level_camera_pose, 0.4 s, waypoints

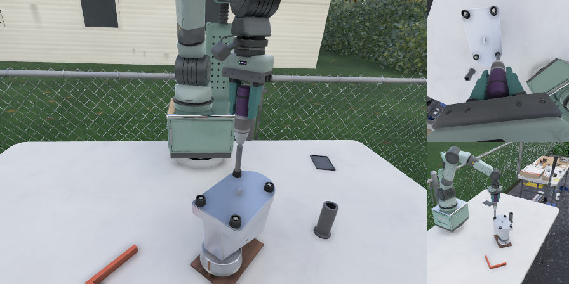R 75 182 521, 0 100 0, -83 0 55, 36. Camera 551, 2 45 89, 100 -4 0
R519546380500600500417500555036

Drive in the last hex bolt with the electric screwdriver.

R519543380500600500417500555027
